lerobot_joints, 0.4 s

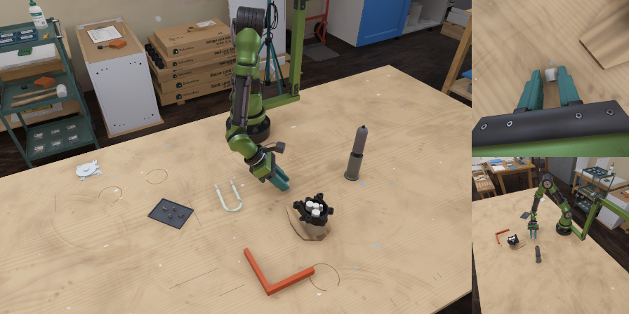R joints 19 29 -14 134 58 57 9, 320 -36 21, 32 55 -77, 86 -50 0, 26. Camera 960 -464 783, -70 30 -65, 42 90 -4
{"j1.pos": 19.3, "j2.pos": 29.0, "j3.pos": -13.6, "j4.pos": 133.7, "j5.pos": 57.8, "j6.pos": 57.0, "j7.pos": 8.8, "grip.pos": 28}

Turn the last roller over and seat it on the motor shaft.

{"j1.pos": 2.7, "j2.pos": 23.6, "j3.pos": -19.6, "j4.pos": 133.0, "j5.pos": 48.4, "j6.pos": 41.4, "j7.pos": 36.9, "grip.pos": 28}
